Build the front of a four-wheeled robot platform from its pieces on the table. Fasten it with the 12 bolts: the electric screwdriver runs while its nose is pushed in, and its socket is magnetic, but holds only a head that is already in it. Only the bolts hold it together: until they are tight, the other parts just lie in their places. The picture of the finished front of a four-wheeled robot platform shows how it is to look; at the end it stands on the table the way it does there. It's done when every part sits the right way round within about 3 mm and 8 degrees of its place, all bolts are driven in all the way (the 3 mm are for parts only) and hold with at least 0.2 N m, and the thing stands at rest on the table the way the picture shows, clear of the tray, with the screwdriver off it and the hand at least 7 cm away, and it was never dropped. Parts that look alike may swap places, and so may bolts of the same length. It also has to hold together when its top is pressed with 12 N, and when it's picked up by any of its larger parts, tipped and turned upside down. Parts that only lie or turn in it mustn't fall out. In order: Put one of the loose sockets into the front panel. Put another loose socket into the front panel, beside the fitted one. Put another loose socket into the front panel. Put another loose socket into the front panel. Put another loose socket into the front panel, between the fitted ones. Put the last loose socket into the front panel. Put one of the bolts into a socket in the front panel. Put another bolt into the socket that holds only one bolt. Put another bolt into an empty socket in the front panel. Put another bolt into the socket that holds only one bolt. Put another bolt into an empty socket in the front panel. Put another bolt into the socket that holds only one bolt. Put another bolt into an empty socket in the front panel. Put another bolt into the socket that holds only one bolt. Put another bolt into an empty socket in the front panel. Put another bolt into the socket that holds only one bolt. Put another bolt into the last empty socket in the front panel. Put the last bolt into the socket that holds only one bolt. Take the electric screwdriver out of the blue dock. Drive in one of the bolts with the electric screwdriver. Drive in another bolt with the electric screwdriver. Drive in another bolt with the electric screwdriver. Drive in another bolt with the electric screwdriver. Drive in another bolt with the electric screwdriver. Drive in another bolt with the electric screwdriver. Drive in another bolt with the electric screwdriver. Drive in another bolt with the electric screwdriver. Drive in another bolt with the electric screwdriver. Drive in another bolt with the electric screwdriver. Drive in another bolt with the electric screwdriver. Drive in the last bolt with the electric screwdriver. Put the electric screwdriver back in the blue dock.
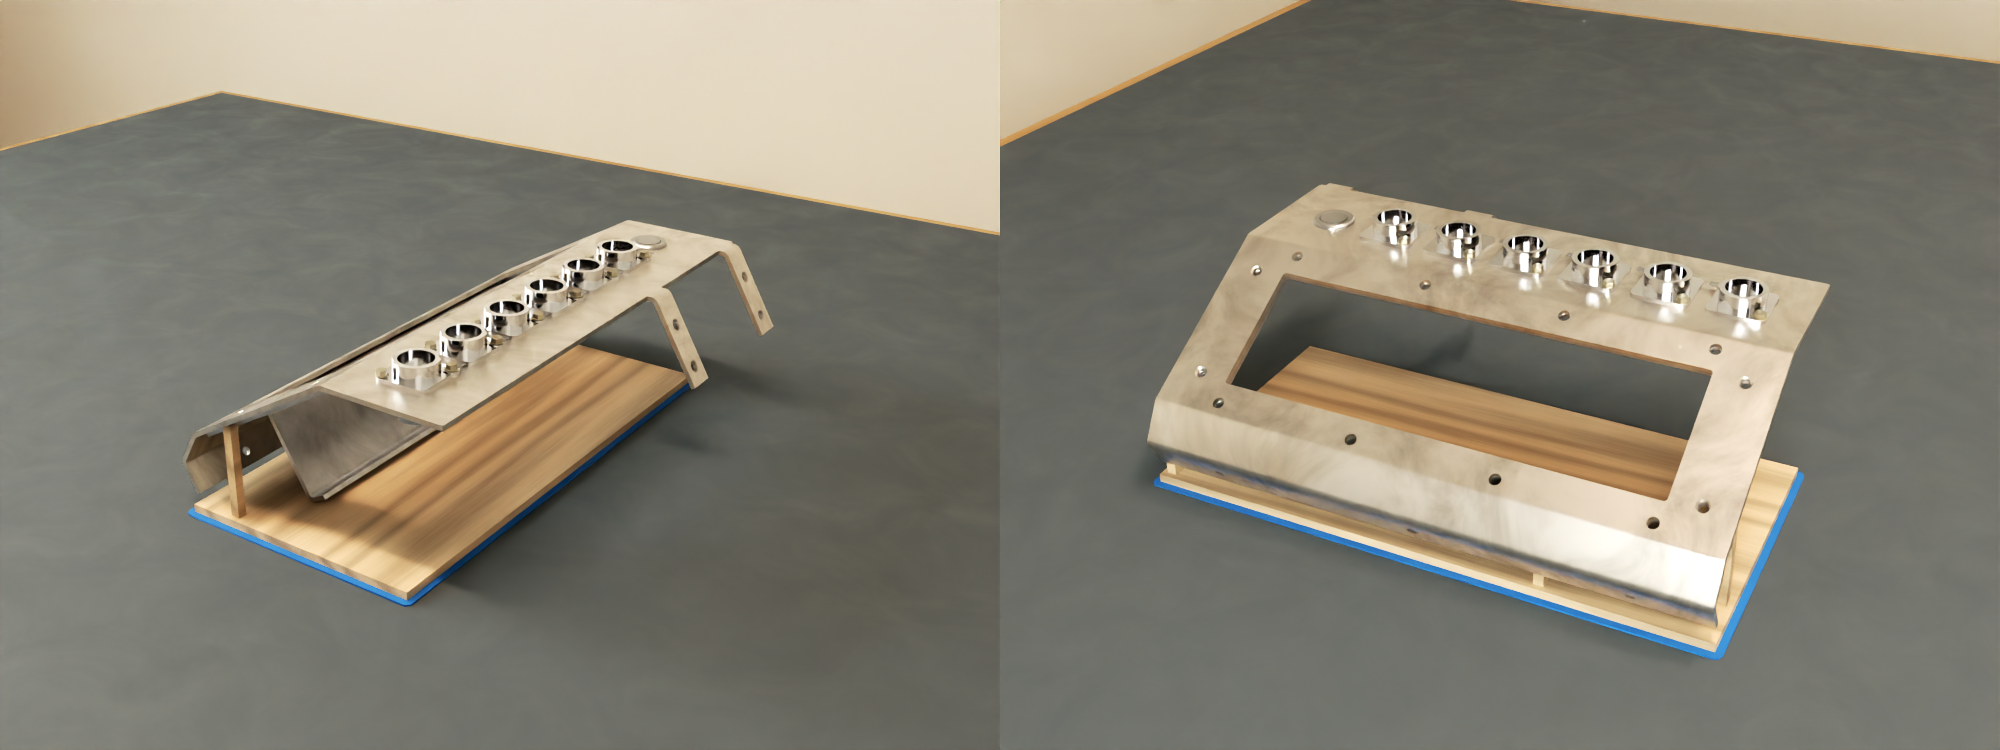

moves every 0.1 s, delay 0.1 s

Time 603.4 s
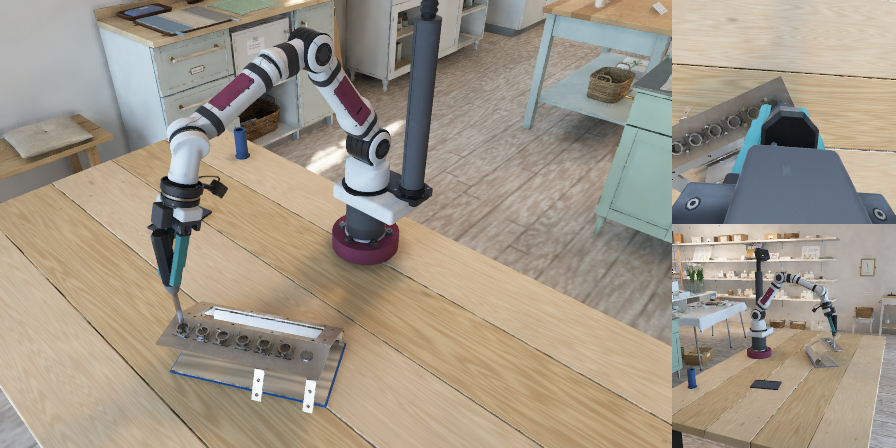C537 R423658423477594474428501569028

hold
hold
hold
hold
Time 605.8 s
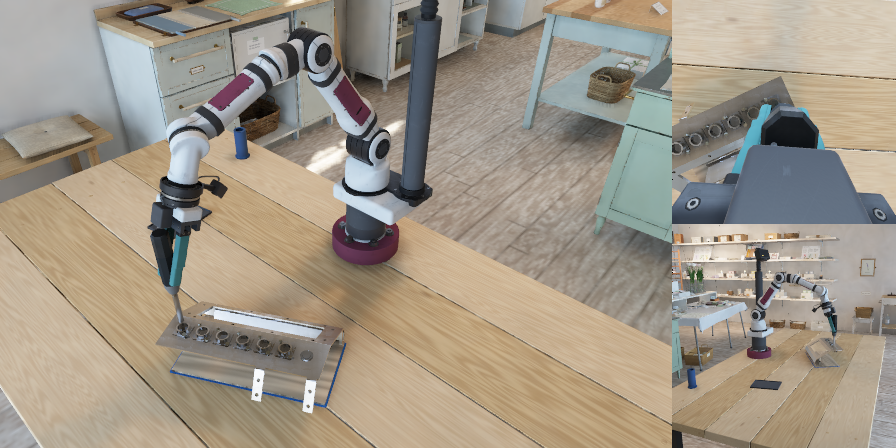C537 R423658423477594474428501569028

R499509500
hold
hold
hold
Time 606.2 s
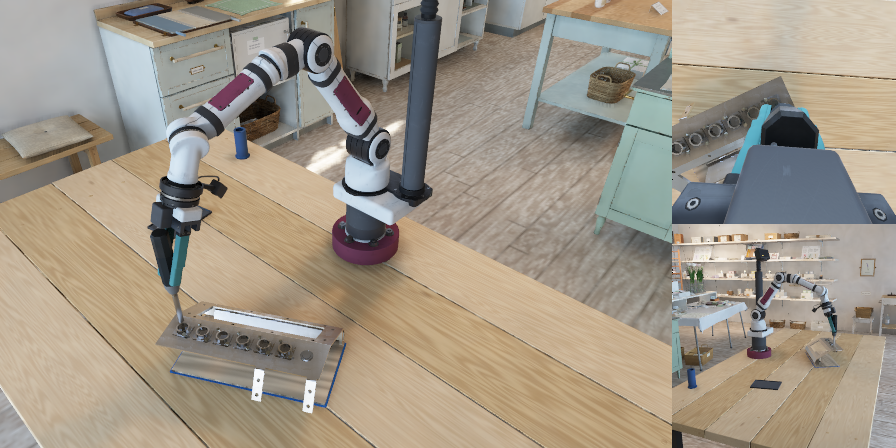C537 R422658423477594474428501569028

hold
hold
hold
R499508499
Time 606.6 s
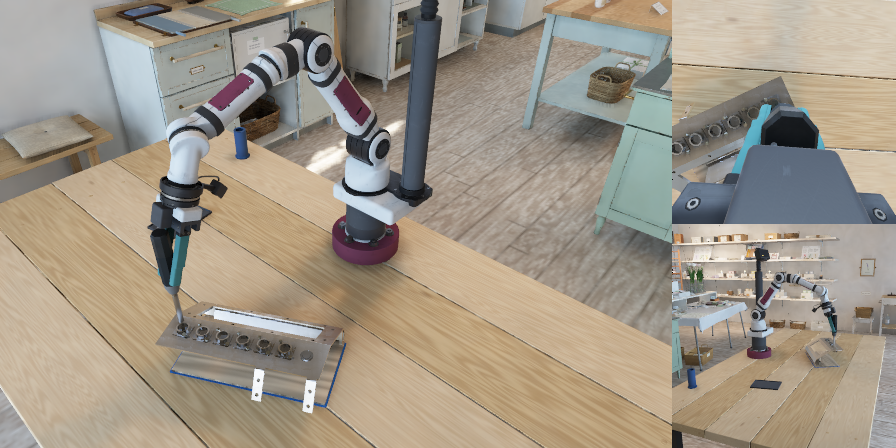C537 R422658423477594474428501569028

R499501499
R499492500
R499486499500500500500
R500485497
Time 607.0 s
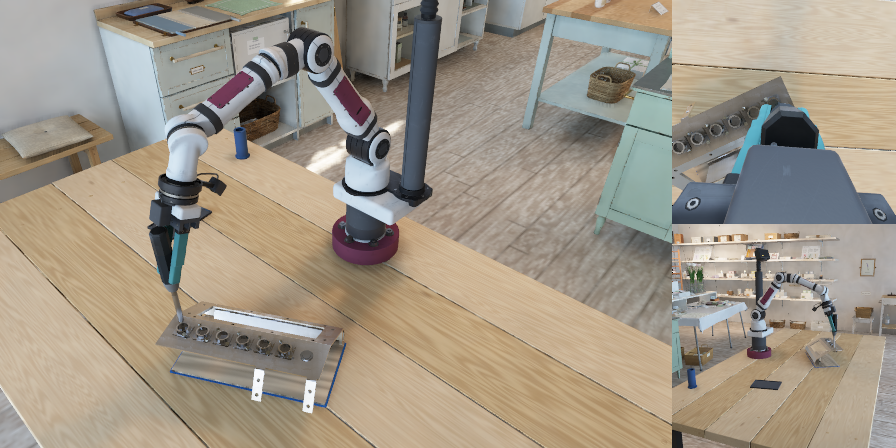C537 R422655423477594475428501569028

R500489497
hold
R500498500
hold
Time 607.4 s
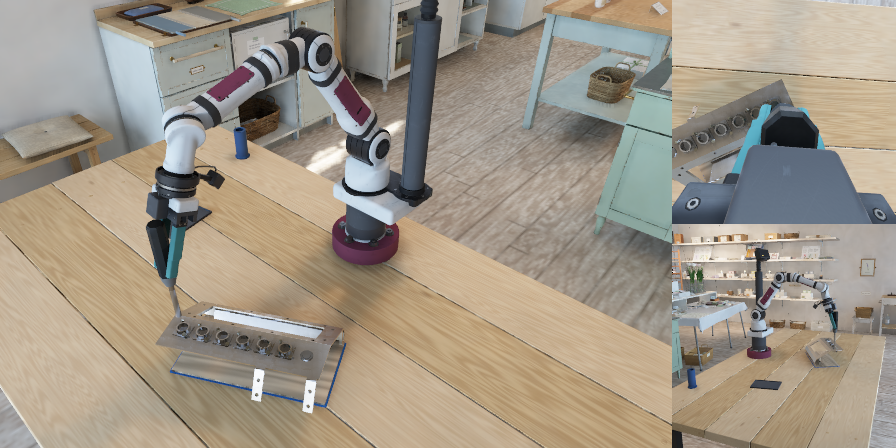C537 R422652422477594475428501569028

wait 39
R503500502499501502500
R507500507496503504500
R510500511493505506500
R510501512491507508500
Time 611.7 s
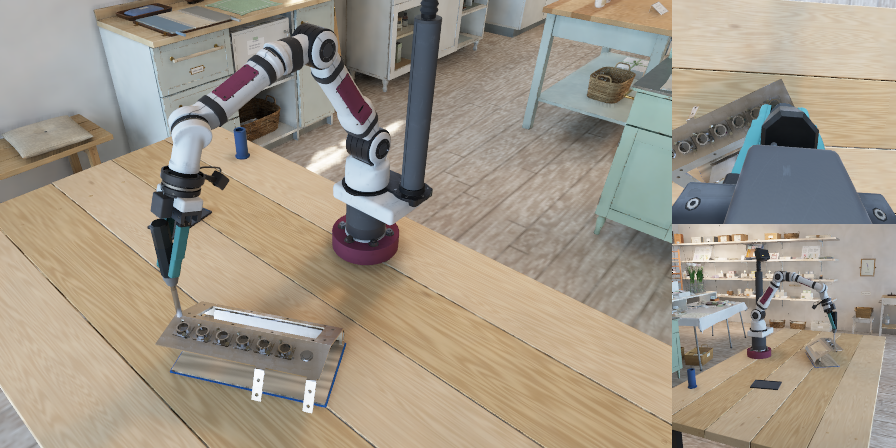C537 R424653424472592471430501571028

R509502510491507508500
R507501508493506506500
R505500506495504503500
R504500503497502502500
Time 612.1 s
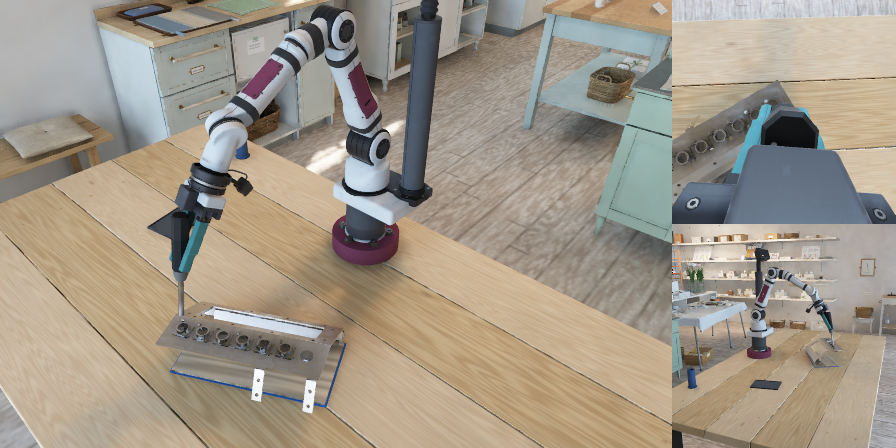C537 R427653428460584464437503577028

R503500502498501502500
R503499502498501502500
R502499503498502501500
hold
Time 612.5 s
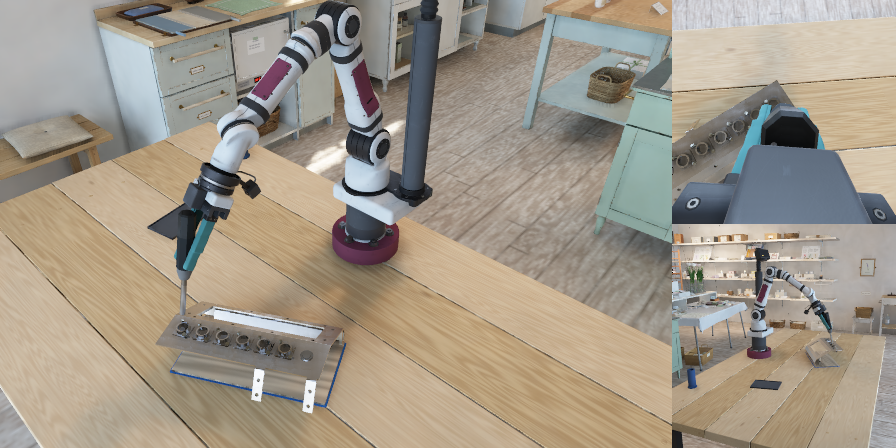C537 R428654429457582462438504579028

R501500501499501501500
R502500501499501502500
R502500501498501502500
R502500501
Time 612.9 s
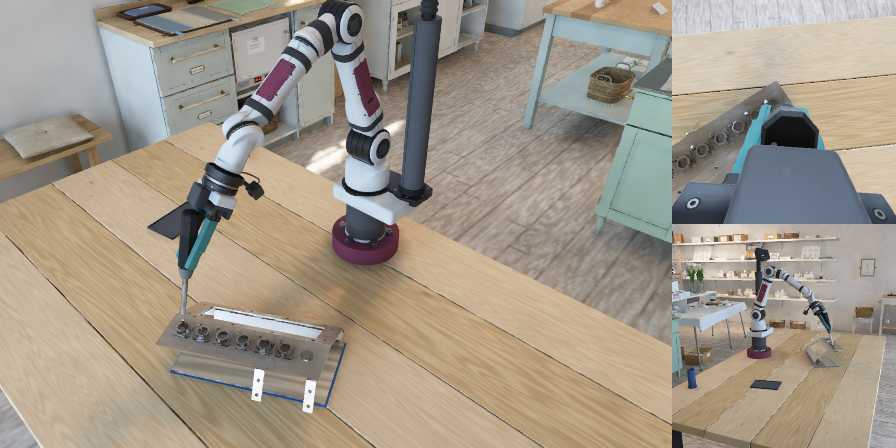C537 R429654429455581461440504580028

R502500501
hold
hold
hold
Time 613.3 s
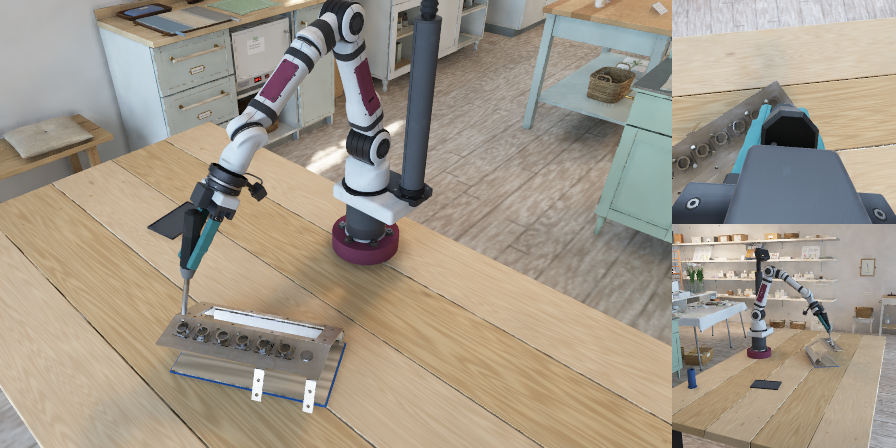C537 R429654430455580461440505580028

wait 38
R500501500
R499503500
R498504499
R498504499
R498504499499501501500
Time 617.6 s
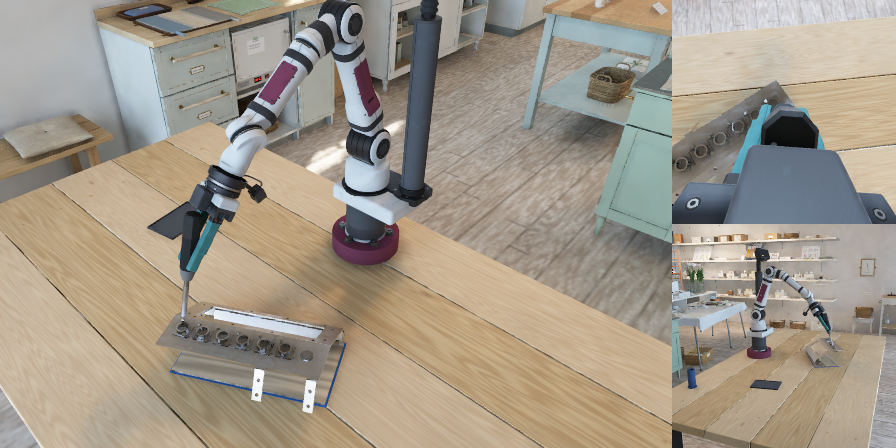C537 R429656429455580461440505580028

R499503499
R500502499500500500500
R500502499
hold
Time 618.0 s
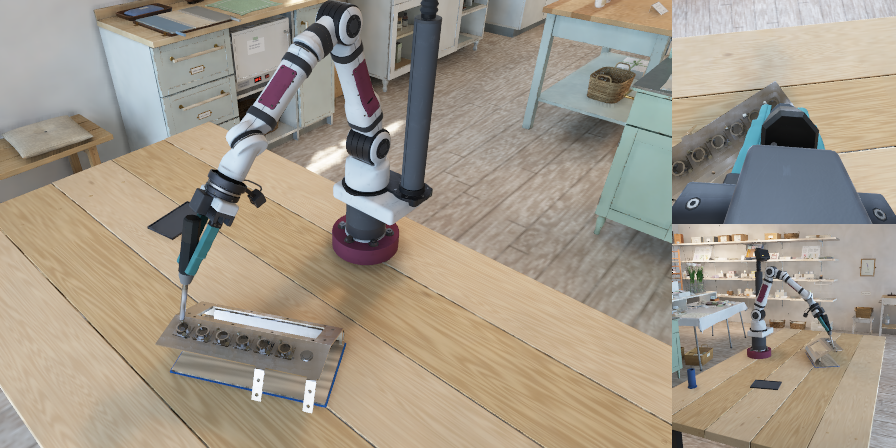C537 R428657429454580461440505580028

R501501500
hold
R502501501
hold
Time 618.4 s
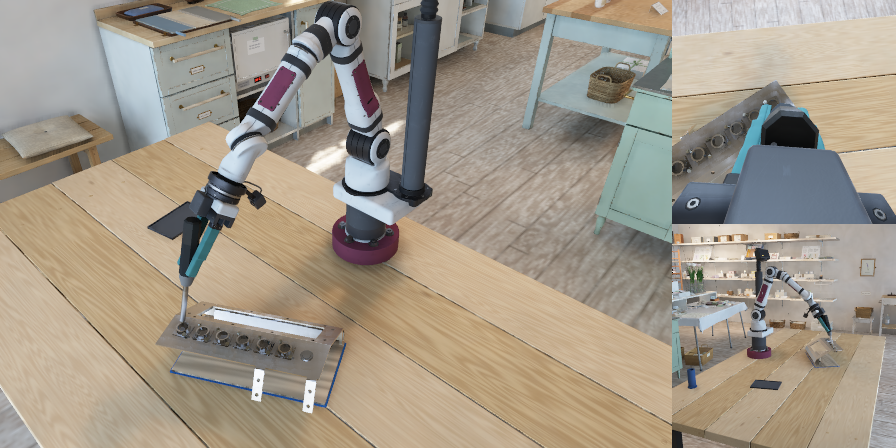C537 R429658429454580461440505580028

hold
R500500500501500499500
R498500499502500498500
R497500497503500497500
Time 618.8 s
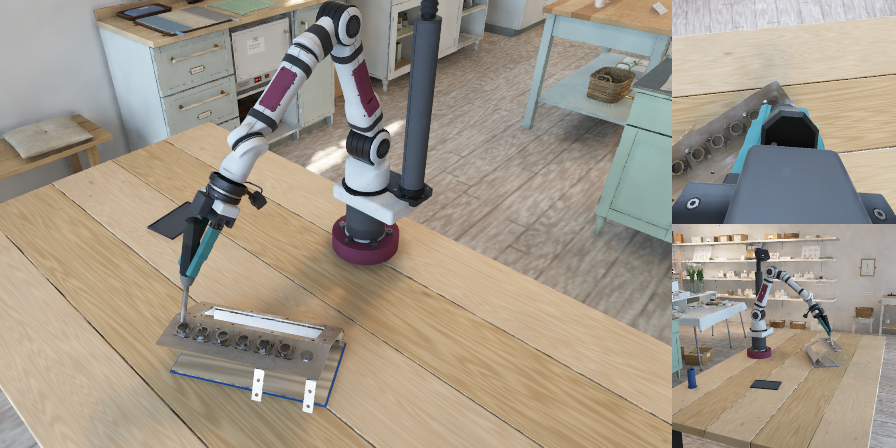C537 R429658429454580461440505580028

R496500497503500497500
R496499497503500497500
R496500497503500497500
R497500497503500497500
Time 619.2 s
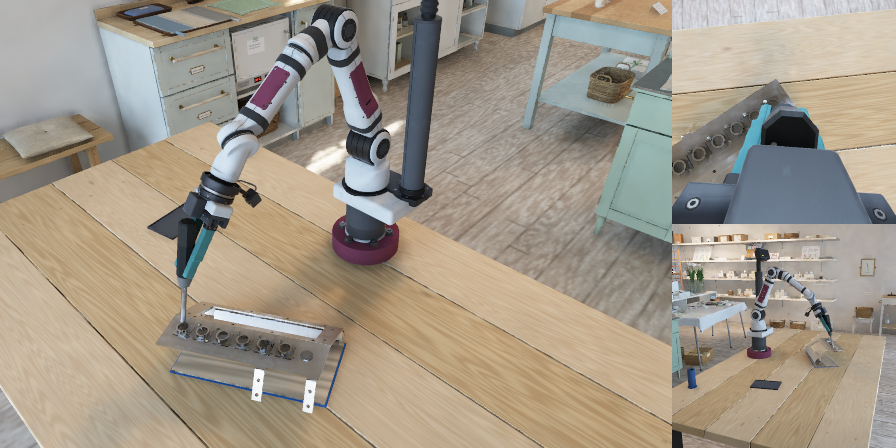C537 R427658427459584465440504580028

R497500497502500498500
R496500497502500498500
R496500496502500497500
R496500496502500497500
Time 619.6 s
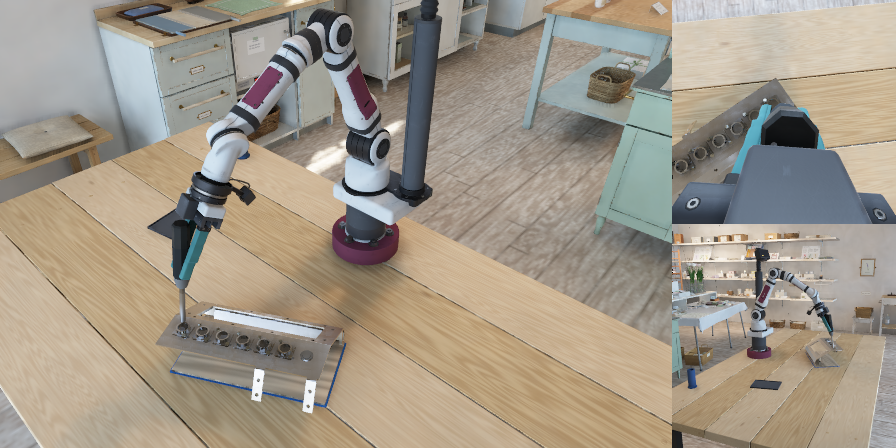C537 R426657426462587469440503580028

R496500496502500498500
R496499496502500498500
R495499495502500498500
R495500495502500498500
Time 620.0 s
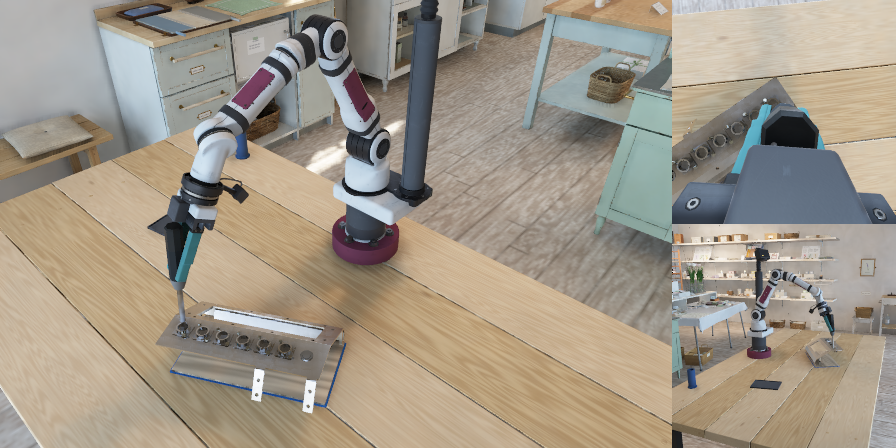C537 R425657425466590473441502580028

R496500496502500498500
R496500496502500497500
R495500495502500497500
R495500495502500498500
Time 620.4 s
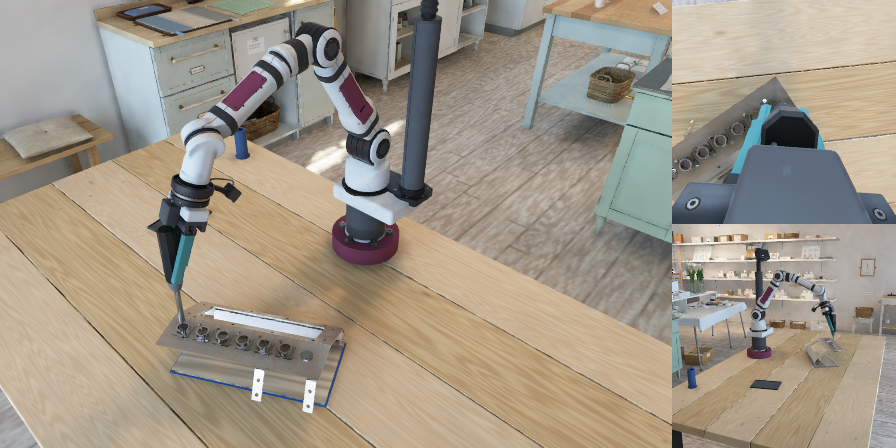C537 R423657423471593478441501580028

R496501497500500499500
R498502499
R500503500
R501503500
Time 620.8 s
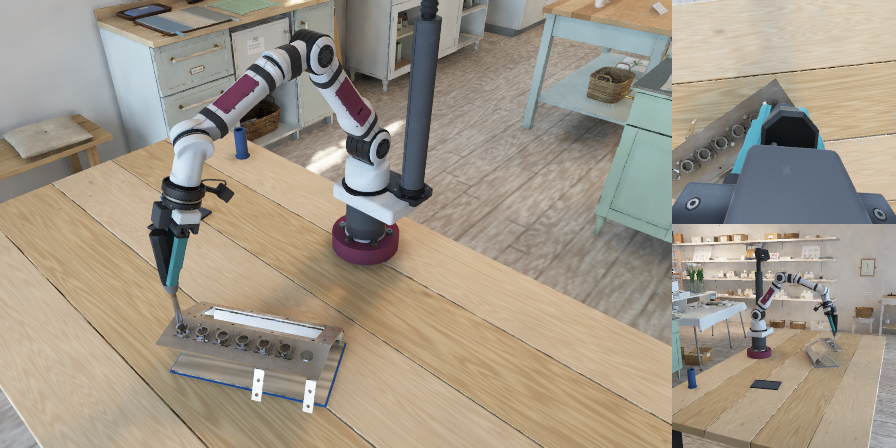C537 R422657422472594479441501580028

R501504501
R500504500
R500504500
hold
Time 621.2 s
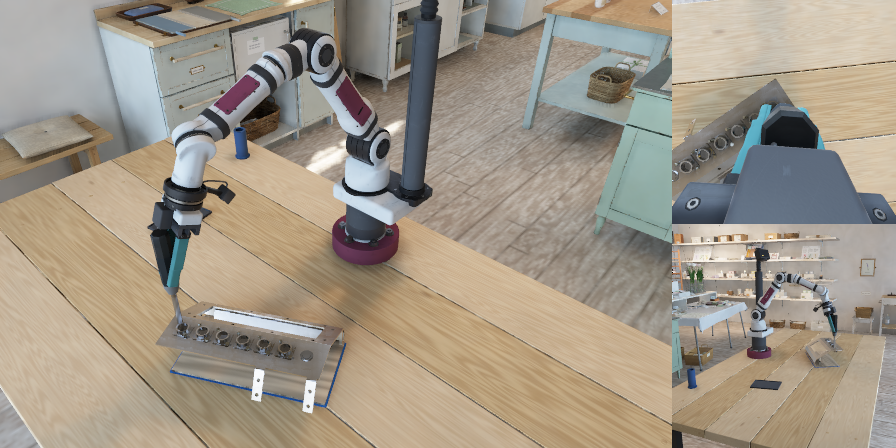C537 R422658422472594479441501580028

R501504500
R501504500
hold
R500504499
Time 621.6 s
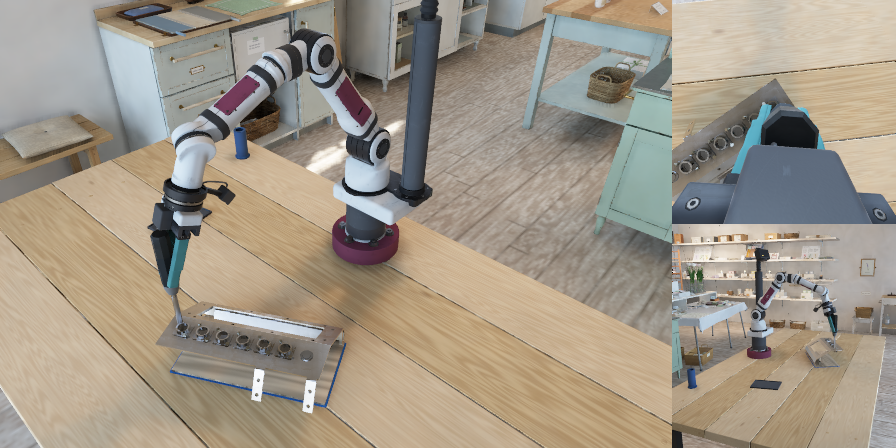C537 R422658422472593478441501581028

hold
R500504500
hold
hold
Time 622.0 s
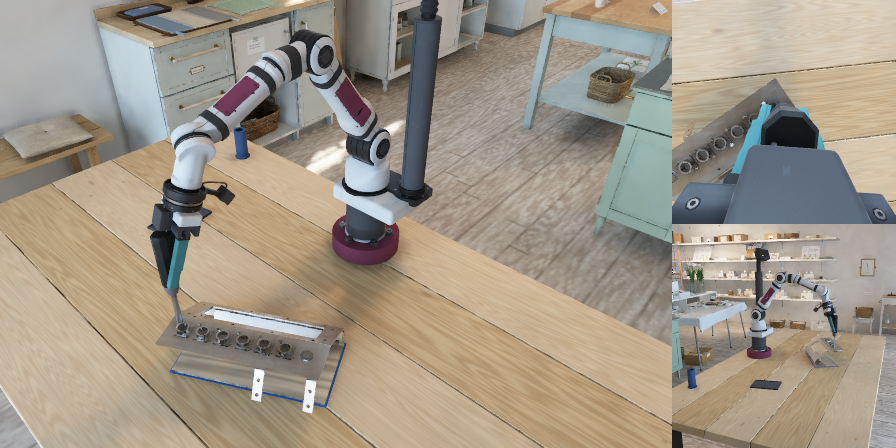C537 R422658422472594479441501580028

hold
hold
R501504500
hold
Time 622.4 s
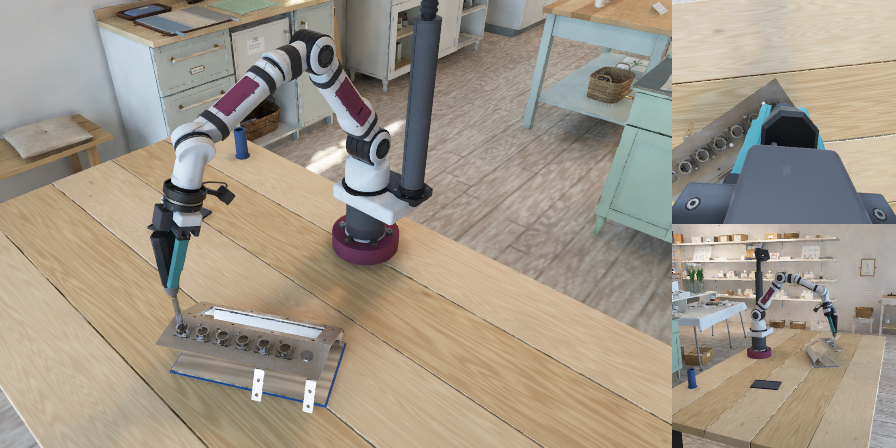C537 R422658422472594479441501580028

hold
hold
hold
R501504500
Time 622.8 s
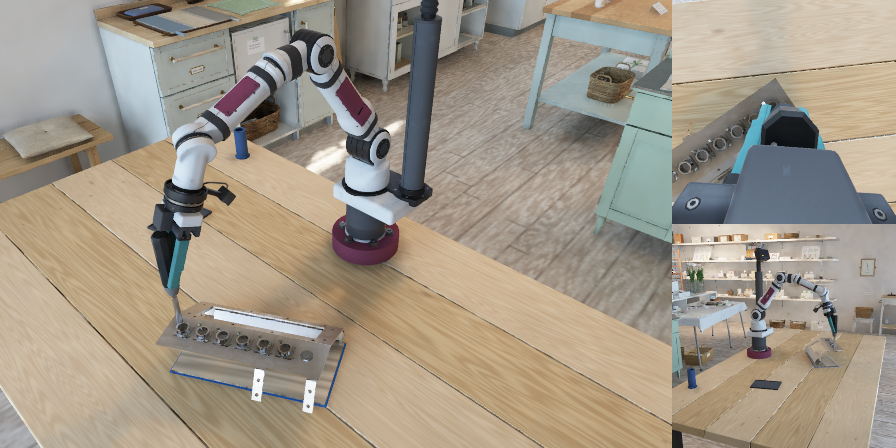C537 R422658422472593478441500580028

hold
hold
hold
hold
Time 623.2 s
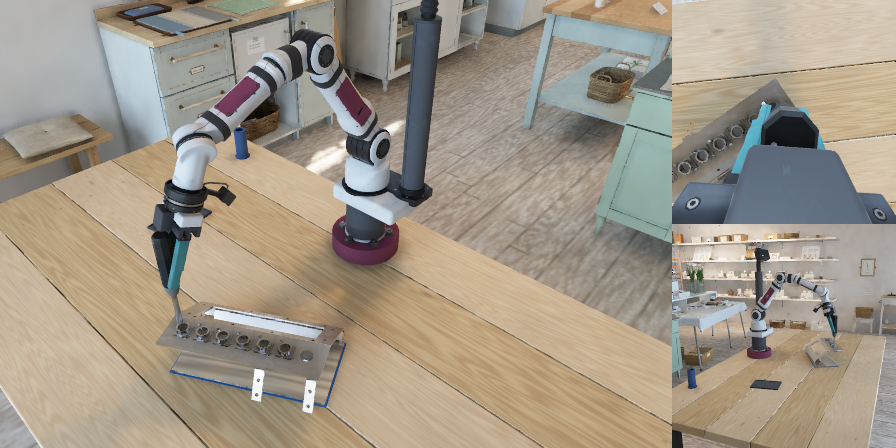C537 R422659422471593478441500580028

R501504500
hold
R500504500
hold
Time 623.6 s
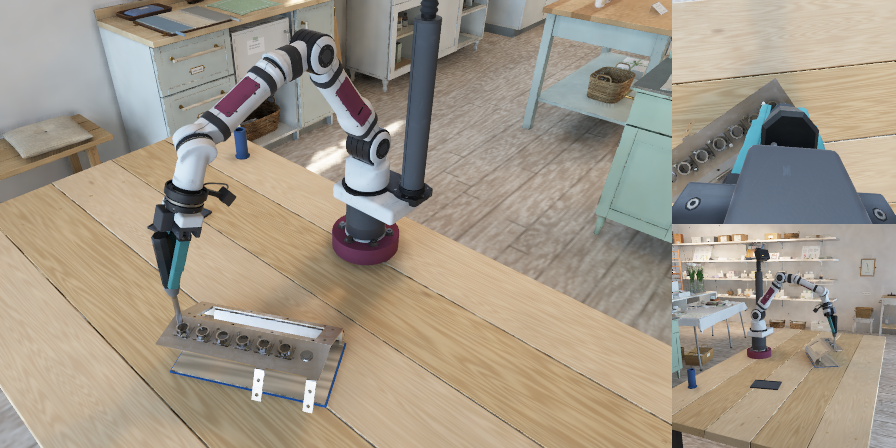C537 R422659422471593478441500580028

hold
hold
R500504499
hold
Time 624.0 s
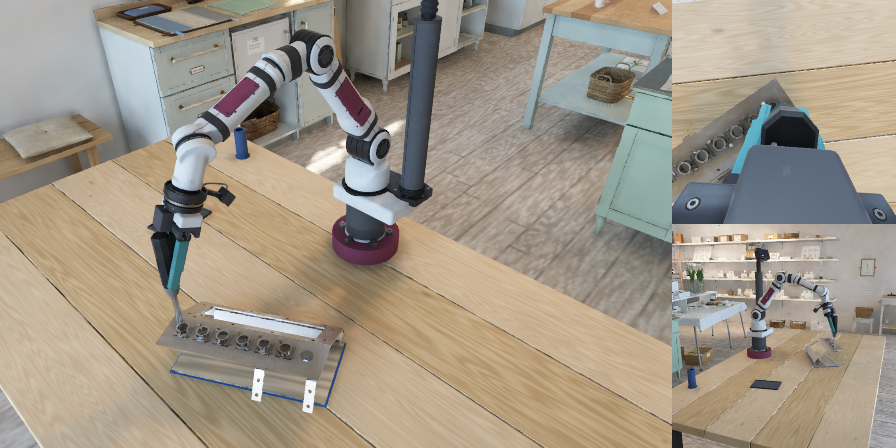C537 R422659422472594478441501580028

hold
R501504500
hold
R500503500500500499500
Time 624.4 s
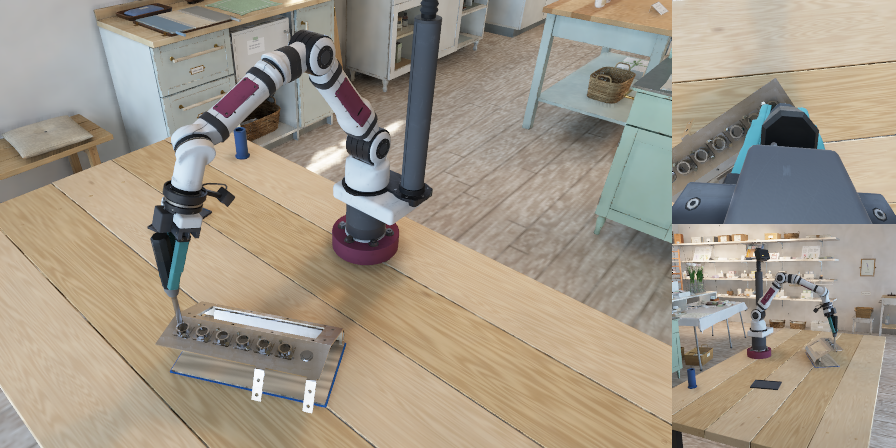C537 R422659422472594479441500580028

hold
hold
R501504500
hold
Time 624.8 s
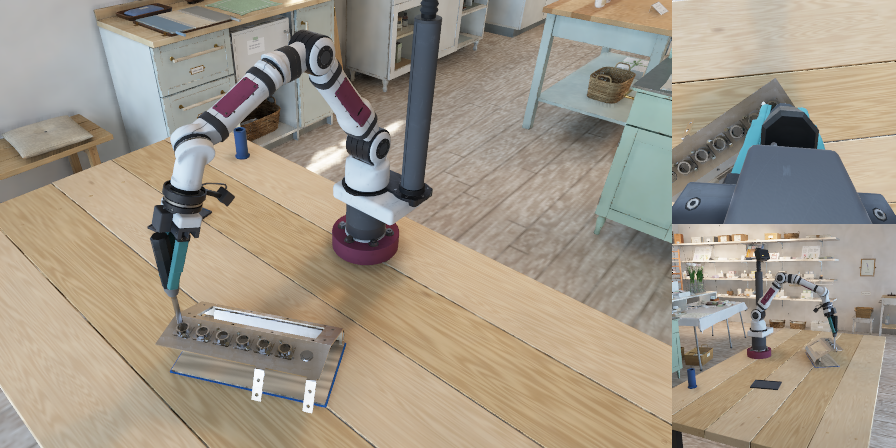C537 R422659422472594479440501580028

hold
hold
hold
hold
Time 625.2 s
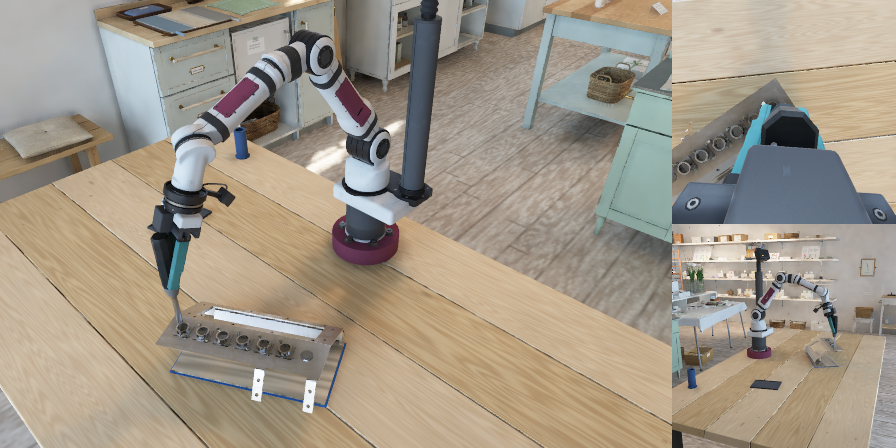C537 R422659422472594479440500580028

hold
hold
hold
hold
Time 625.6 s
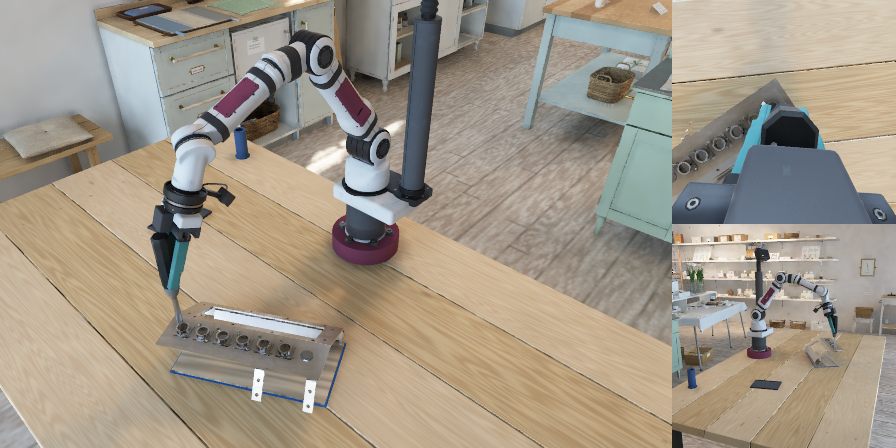C537 R422659422472594479440500580028

hold
hold
hold
hold
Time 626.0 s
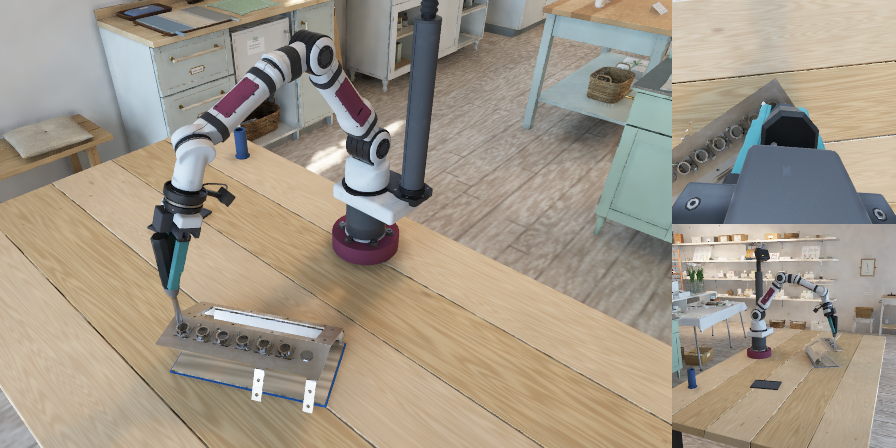C537 R422659422472594479440500580028

hold
hold
hold
hold
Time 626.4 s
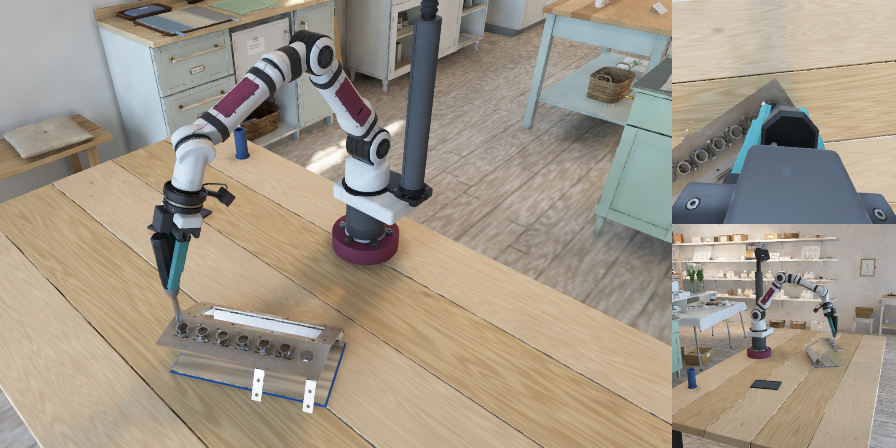C537 R422659422472594479440500580028

hold
hold
hold
hold
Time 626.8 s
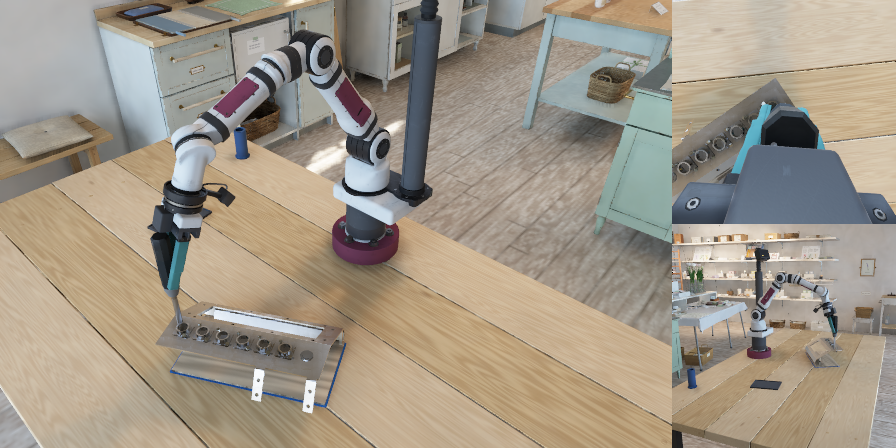C537 R422659422472594479440500580028

hold
hold
hold
hold
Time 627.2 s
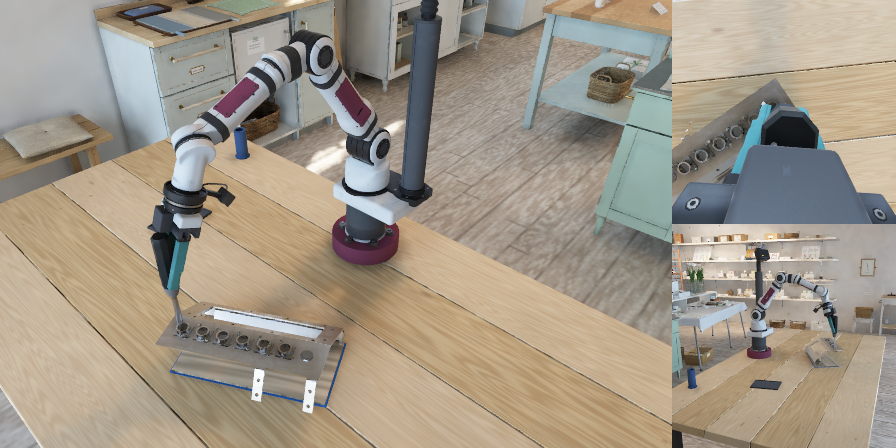C537 R422659422472594479440500580028

hold
hold
hold
hold
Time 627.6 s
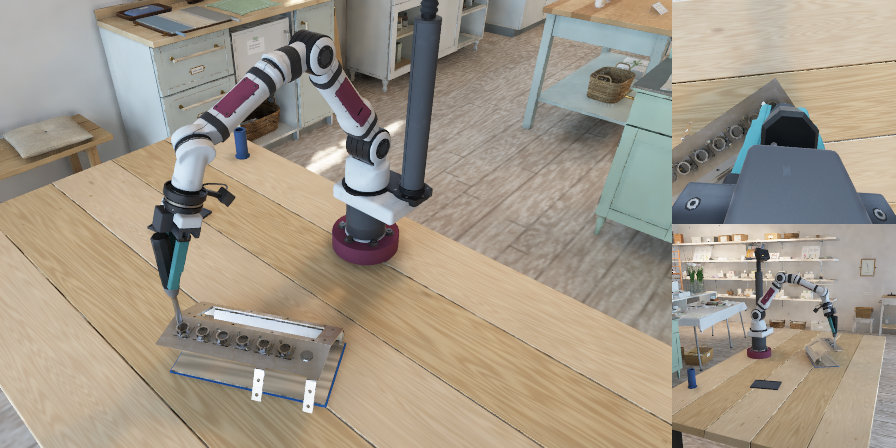C537 R422659422472594479440500580028

hold
hold
hold
hold
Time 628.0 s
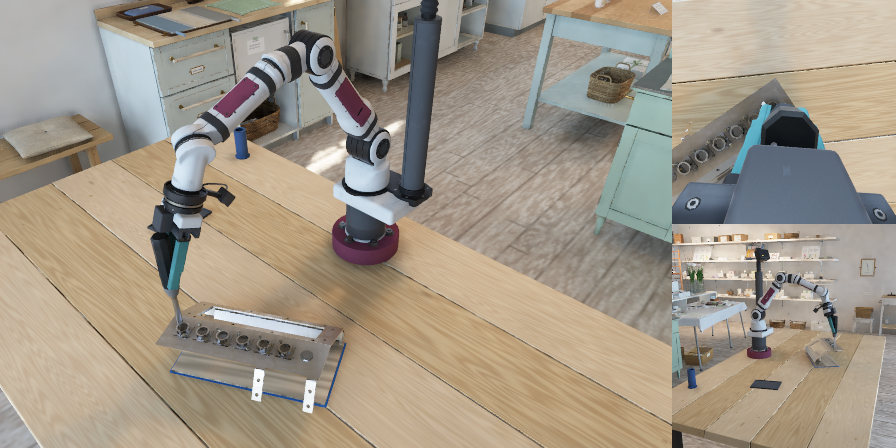C537 R422659422472594479440500580028

hold
hold
hold
hold
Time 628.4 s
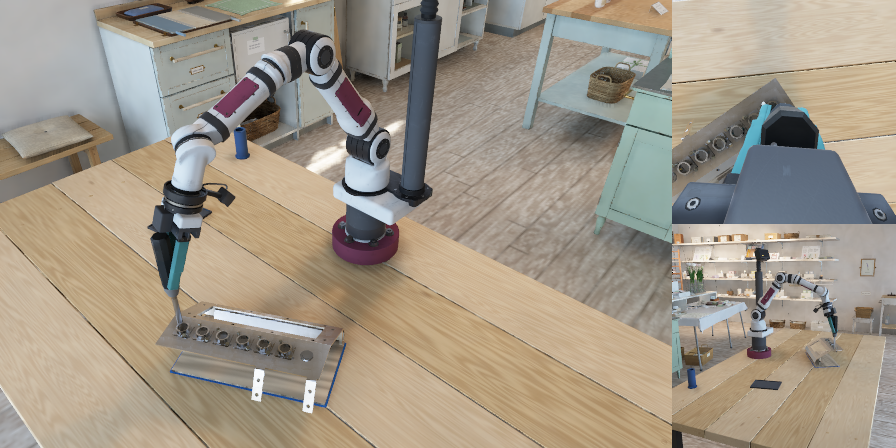C537 R422659422472594479440500580028

hold
hold
hold
hold
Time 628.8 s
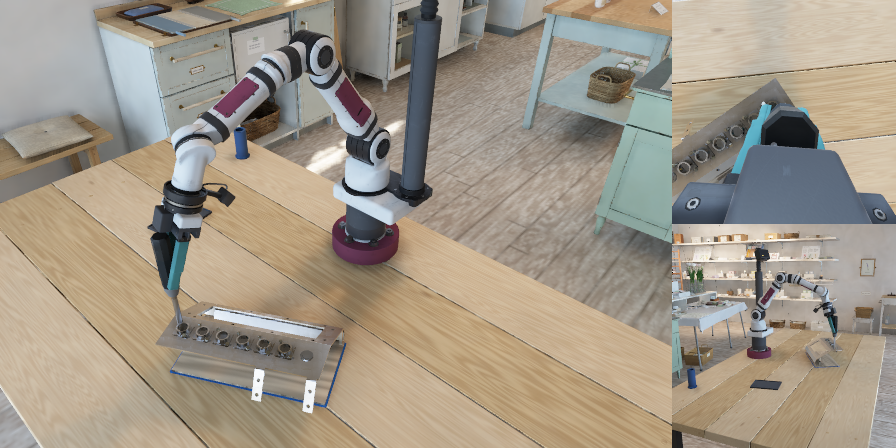C537 R422659422472594479440500580028

hold
hold
hold
hold
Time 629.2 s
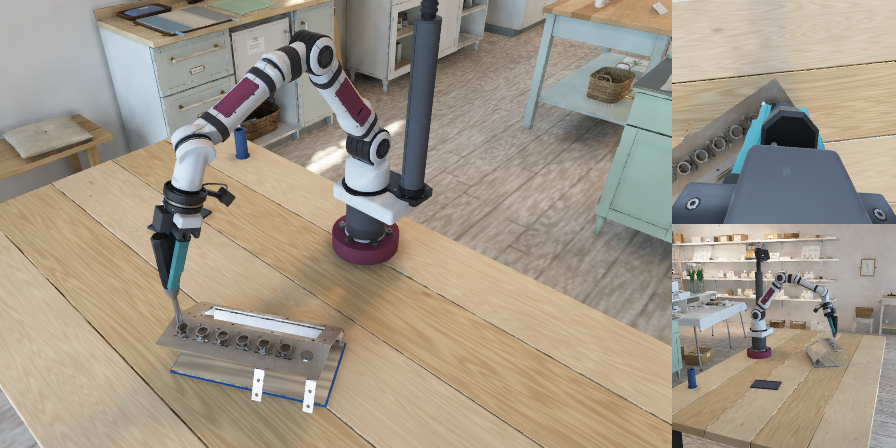C537 R422659422472594479440500580028

hold
hold
hold
hold
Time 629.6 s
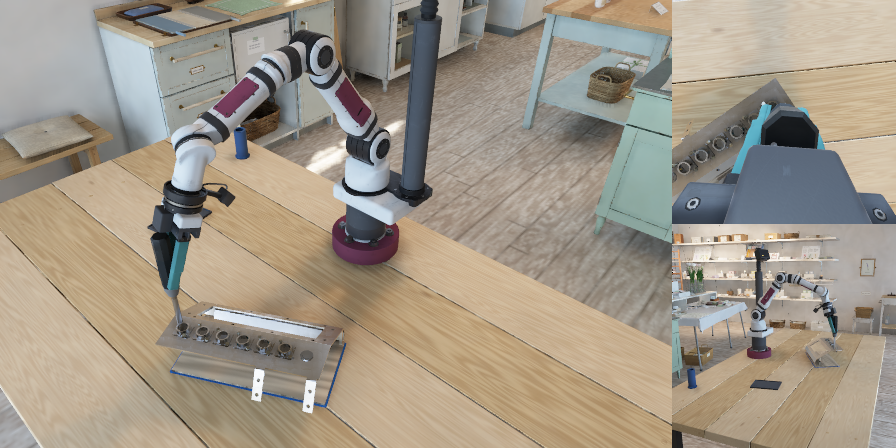C537 R422659422472594479440500580028

hold
hold
hold
hold
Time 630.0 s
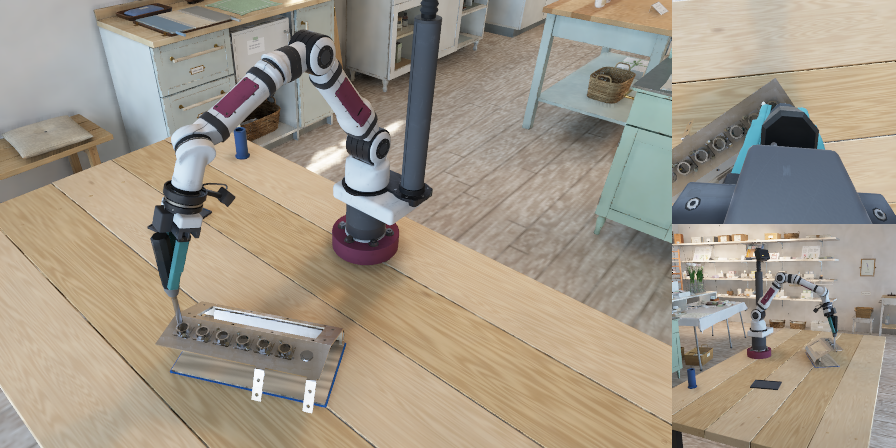C537 R422659422472594479440500580028

hold
hold
hold
hold
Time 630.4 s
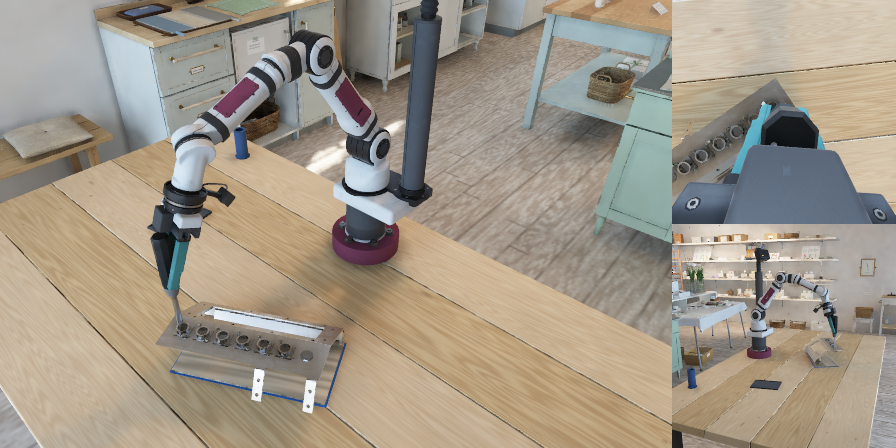C537 R422659422472594479440500580028

hold
hold
hold
hold
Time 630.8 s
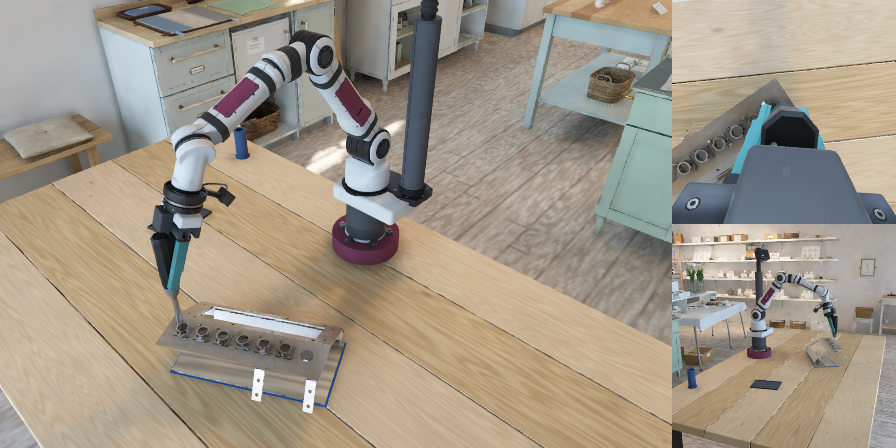C537 R422659422472594479440500580028

hold
hold
hold
hold
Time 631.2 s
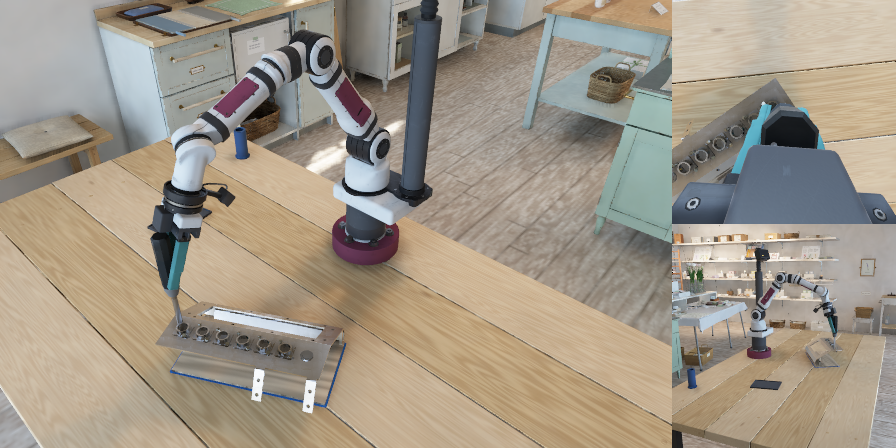C537 R422659422472594479440500580028

hold
hold
hold
hold
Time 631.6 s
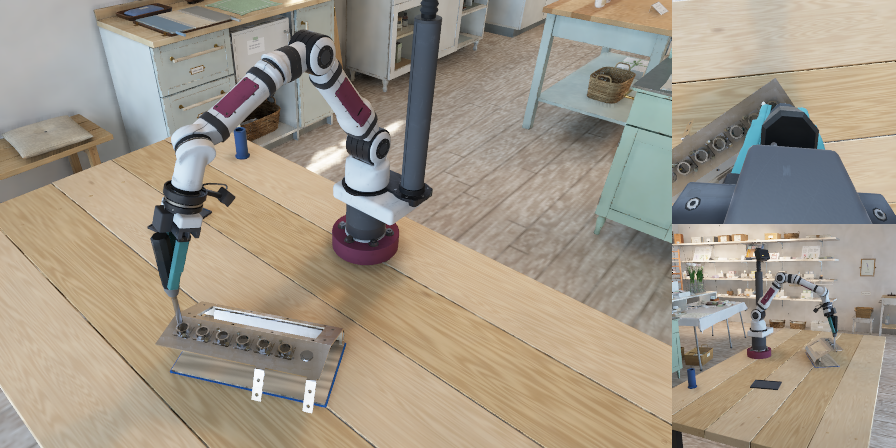C537 R422659422472594479440500580028

hold
hold
hold
hold
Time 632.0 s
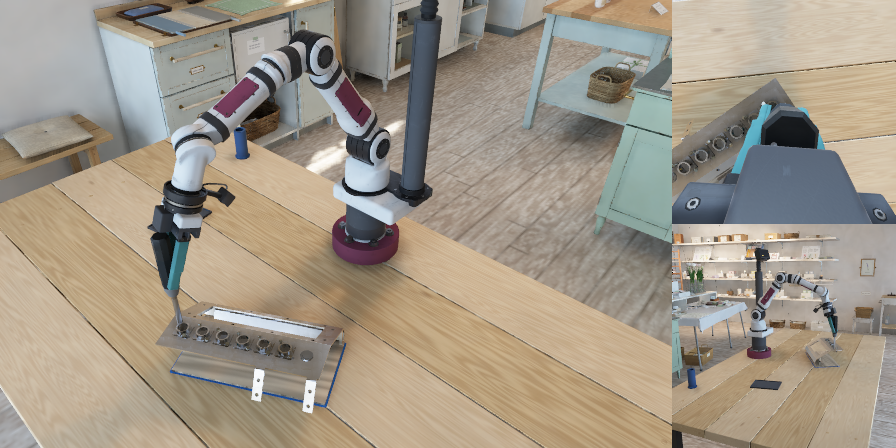C537 R422659422472594479440500580028

hold
hold
hold
hold
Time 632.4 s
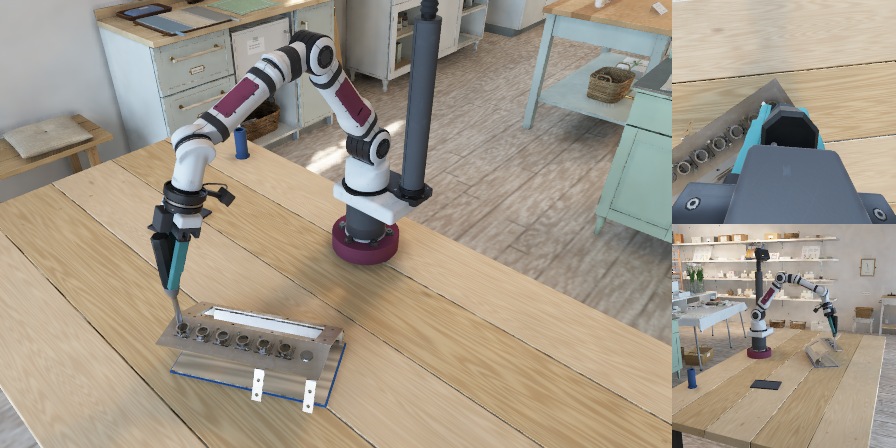C537 R422659422472594479440500580028

hold
hold
hold
hold
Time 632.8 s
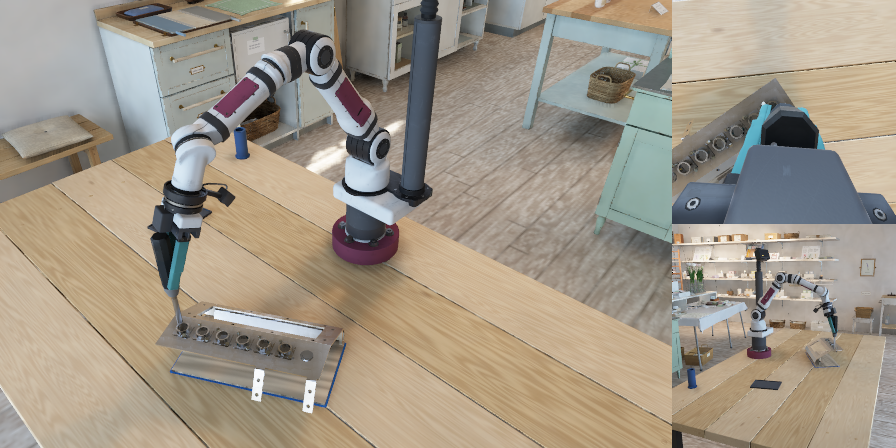C537 R422659422472594479440500580028

hold
hold
hold
hold
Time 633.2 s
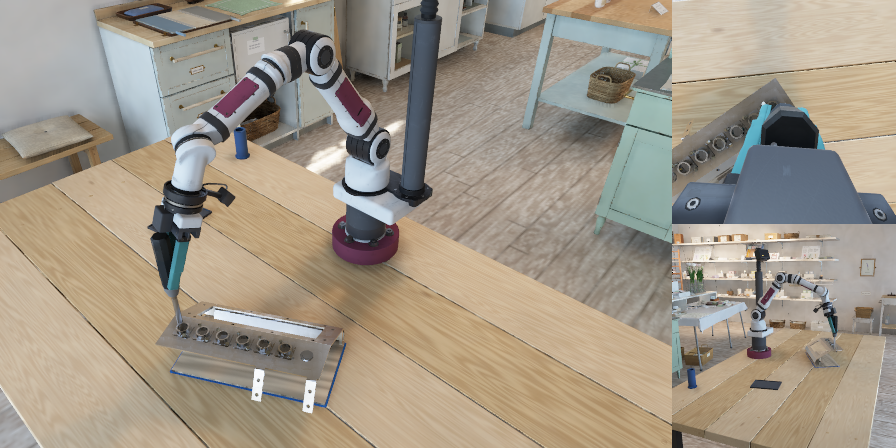C537 R422659422472594479440500580028

hold
hold
hold
hold
